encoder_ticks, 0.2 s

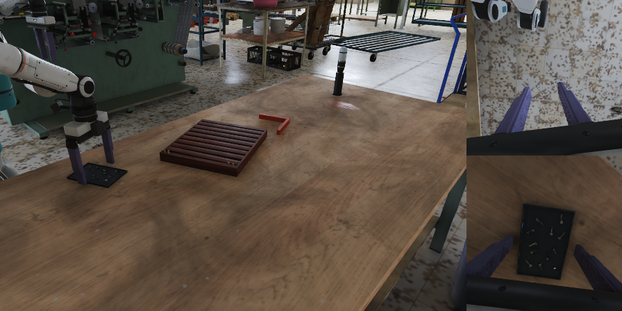R joints 52 104 -86 128 -105 59 -91, 239 -441 21, 0 0 -100, 86 50 0, 120. L joints 74 65 -56 126 -84 110 -100, 349 281 219, -1 0 -100, -34 94 1, 51. Torso joints 340. Base. Camera -38 -1405 559, 57 67 -47, 76 -65 0
2644,3229,1066,3507,857,2720,1008,120,2888,2784,1411,3479,1096,3300,910,51,340,0,0,2048

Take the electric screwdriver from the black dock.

2656,3251,1095,3524,889,2751,993,120,2888,2784,1411,3479,1096,3300,910,51,340,0,0,2048
